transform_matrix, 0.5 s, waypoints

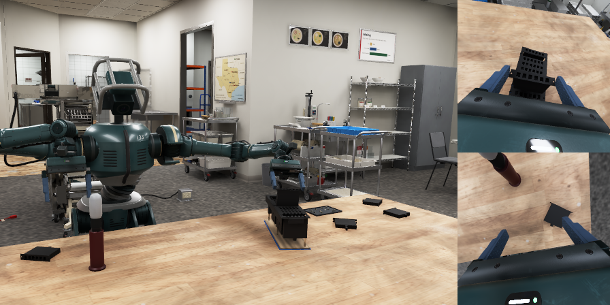R 444 -269 182, 26 0 -97, 0 -100 0, 110. L 614 454 180, 75 -38 -54, -42 -91 5, 93. Base. Camera 1757 -453 502, -86 49 -14, 49 87 2
right matrix: 0.966 0.004 0.258 0.444 0.003 -1.000 0.001 -0.269 0.258 0.000 -0.966 0.182; gripper: 0.110
left matrix: 0.509 -0.420 0.751 0.614 -0.185 -0.906 -0.380 0.454 0.840 0.054 -0.539 0.180; gripper: 0.093
base: 0.000 0.000 0.000

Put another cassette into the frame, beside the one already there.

right matrix: 0.966 0.004 0.258 0.444 0.004 -1.000 0.001 -0.269 0.258 0.000 -0.966 0.182
left matrix: 0.470 -0.419 0.777 0.610 -0.205 -0.908 -0.366 0.451 0.859 0.013 -0.513 0.171; gripper: 0.080
